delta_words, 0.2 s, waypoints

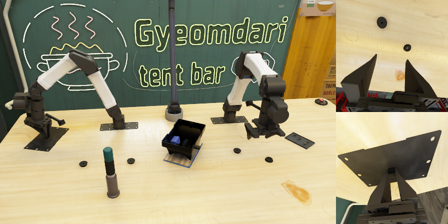R -588 744 1074, -20 98 2, -19 -2 -98, 17. L 378 635 916, 1 100 -3, 99 0 11, 75. Camera 761, 0 49 87, 100 -1 0

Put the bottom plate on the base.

R right 1 up 18 tipnear 1 tipleft 3 close 10
